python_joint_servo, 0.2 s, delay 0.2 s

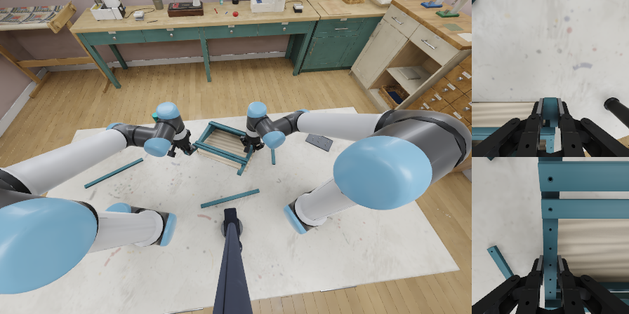R joints 22 0 130 130 90 -128, 379 -145 94, -1 0 -100, 49 87 0, 19. L joints 16 -9 131 123 90 -13, 376 191 131, 1 1 -100, 49 87 1, 19. Camera -94 -7 847, 49 -6 -87, -11 -99 0
right.servo_j([0.385, 0.007, 2.266, 2.262, 1.566, -2.241])
right.gripper.move(0.019)
left.servo_j([0.280, -0.149, 2.291, 2.146, 1.577, -0.234])
left.gripper.move(0.019)

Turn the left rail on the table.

right.servo_j([0.345, 0.059, 2.221, 2.276, 1.572, -2.511])
right.gripper.move(0.000)
left.servo_j([0.360, -0.211, 2.336, 2.117, 1.577, 0.052])
left.gripper.move(0.000)
